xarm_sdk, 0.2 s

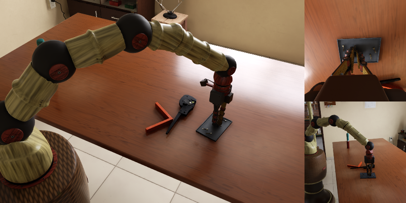R 775 -103 24, 1 -2 -100, -95 -32 0, 8. Base. Camera 56 -720 901, 41 64 -65, 84 -54 0
arm.set_servo_cartesian([775.1, -103.0, 23.6, -180.0, -1.5, -71.1])
arm.set_gripper_position(54)
base.move(0.0, 0.0, 0.0)

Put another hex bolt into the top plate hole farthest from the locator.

arm.set_servo_cartesian([775.8, -103.8, 36.7, -179.9, -1.6, -71.1])
arm.set_gripper_position(39)
